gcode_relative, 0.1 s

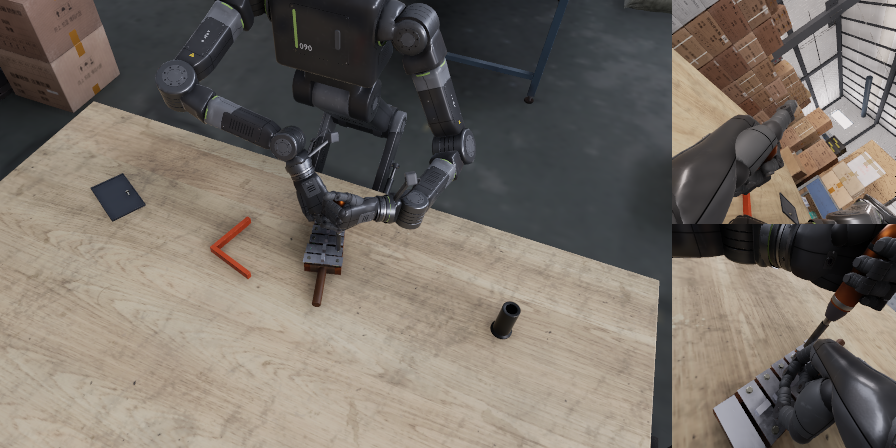R 373 160 54, -18 18 -97, 69 72 0, 0, tips 18 40 105, 20 50 107, 7 45 64, -10 42 57, -22 41 52. L 449 162 223, -8 -98 17, -99 6 -10, 0, tips 69 -94 79, 22 -33 69, 5 -29 60, -12 -28 58, -29 -50 72. Base. Camera 1167 517 1083, -58 -25 -77, -40 91 1

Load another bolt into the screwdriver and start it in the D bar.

T2 G91 G1 X-0.5 Y0.7 Z0.1
